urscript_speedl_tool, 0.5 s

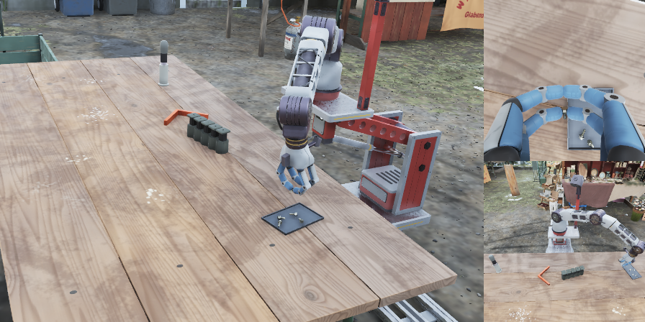R 214 734 1357, 15 98 13, 66 0 -75, 0, tips 18 -7 130, 18 5 130, -18 11 130, -18 -11 130. Base. Camera 1544, 3 44 90, 100 -7 0

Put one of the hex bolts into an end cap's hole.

speedl(in_tool([0.026, -0.107, -0.038, -0.11, 0.37, 0.35]), a=5)
rq_move(255)
set_thumb([0.000, 0.000, 0.000])
set_index([0.000, 0.000, 0.000])
set_middle([0.000, 0.000, 0.000])
set_ring([0.000, 0.000, 0.000])
set_base([0.000, 0.000, 0.000])
